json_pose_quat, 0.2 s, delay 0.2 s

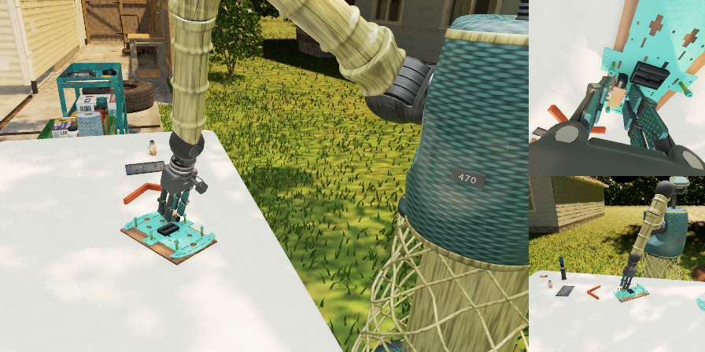R 416 -678 55, 3 -34 -94, 100 6 1, 32. Base. Camera 983 182 599, -68 -61 -40, -68 73 3
{"arm": {"position": [0.416, -0.678, 0.055], "rotation": [0.130, 0.676, 0.716, -0.115], "gripper": 0.032}, "base": [0.000, 0.000, 0.000]}

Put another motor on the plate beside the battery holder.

{"arm": {"position": [0.418, -0.667, 0.085], "rotation": [0.118, 0.677, 0.718, -0.114], "gripper": 0.050}}
